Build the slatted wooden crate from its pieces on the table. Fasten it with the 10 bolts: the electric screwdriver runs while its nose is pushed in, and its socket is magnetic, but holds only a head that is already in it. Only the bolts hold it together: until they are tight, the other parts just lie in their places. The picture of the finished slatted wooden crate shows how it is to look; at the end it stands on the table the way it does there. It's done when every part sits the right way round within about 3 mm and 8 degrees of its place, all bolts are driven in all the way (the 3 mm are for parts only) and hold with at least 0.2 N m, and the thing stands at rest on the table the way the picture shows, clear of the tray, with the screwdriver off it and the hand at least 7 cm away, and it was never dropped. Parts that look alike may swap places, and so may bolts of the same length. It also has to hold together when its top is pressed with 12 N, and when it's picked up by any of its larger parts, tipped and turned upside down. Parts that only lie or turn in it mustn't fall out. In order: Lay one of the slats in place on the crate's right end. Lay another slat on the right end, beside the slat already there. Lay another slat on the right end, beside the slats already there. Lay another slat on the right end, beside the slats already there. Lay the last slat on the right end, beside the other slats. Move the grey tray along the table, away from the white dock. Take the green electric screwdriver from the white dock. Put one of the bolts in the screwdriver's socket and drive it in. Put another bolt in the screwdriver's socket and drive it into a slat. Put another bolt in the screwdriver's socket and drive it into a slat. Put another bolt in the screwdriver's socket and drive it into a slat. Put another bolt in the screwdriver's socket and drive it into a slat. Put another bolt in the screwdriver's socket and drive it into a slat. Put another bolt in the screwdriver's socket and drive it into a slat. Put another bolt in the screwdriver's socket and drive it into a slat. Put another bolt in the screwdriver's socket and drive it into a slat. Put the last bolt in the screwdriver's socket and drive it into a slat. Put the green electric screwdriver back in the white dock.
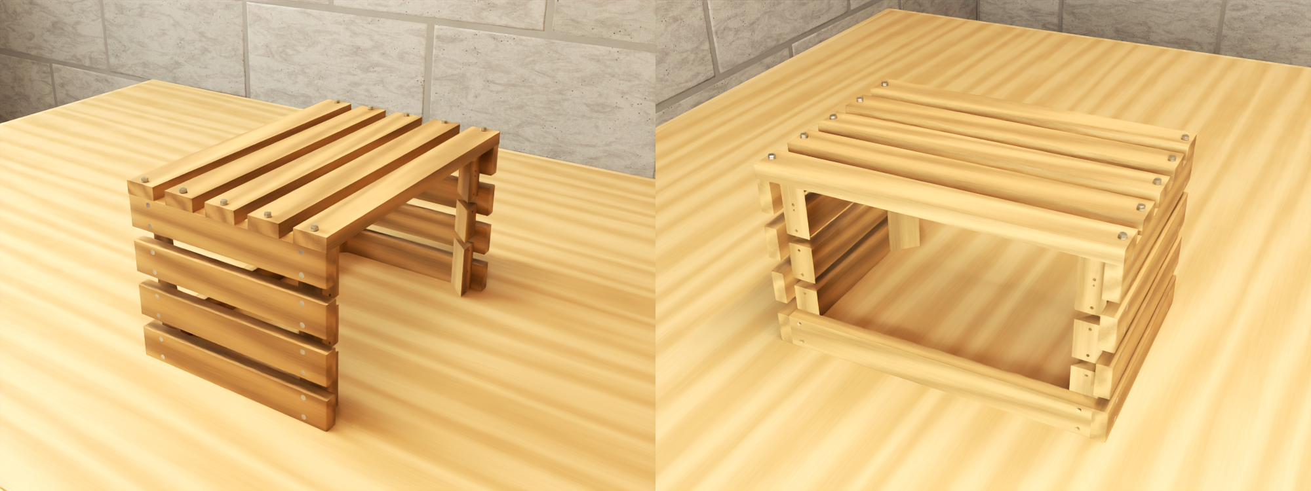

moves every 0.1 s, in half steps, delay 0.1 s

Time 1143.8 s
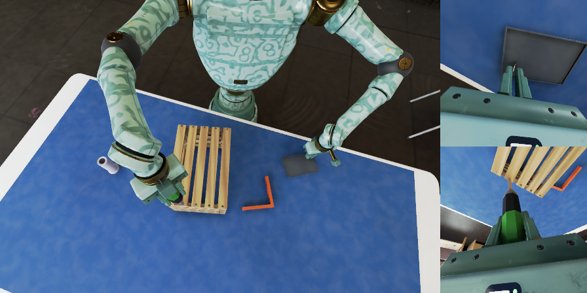C566 R476637272517596477578501562034e443595354 L609721335499600499402499482008e650627382

hold
hold
hold
hold
hold
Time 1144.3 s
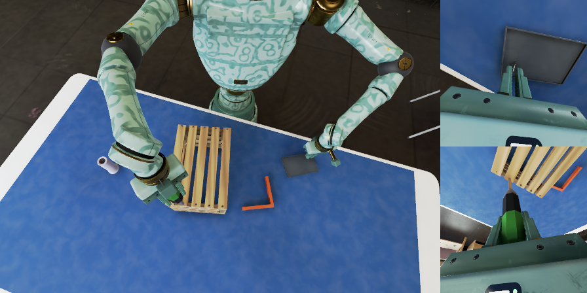C566 R476638272517596477578501562034e443595354 L609721335499600499402499482008e650627382

hold
hold
R500508500
hold
hold
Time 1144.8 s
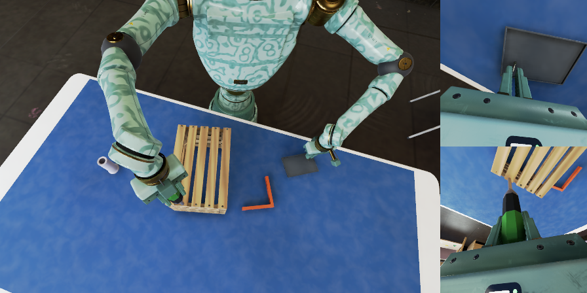C566 R476638272517596477578501562034e443595354 L609721335499600499402499482008e650627382

hold
hold
hold
hold
R500504500
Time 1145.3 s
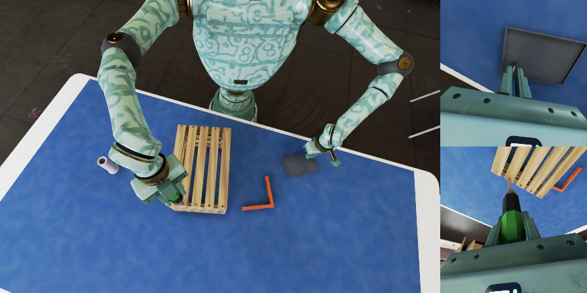C566 R476638272517596477578501563034e443595354 L609721335499600499402499482008e650627382

hold
R500500500
R500492500
R499484502
R499470502
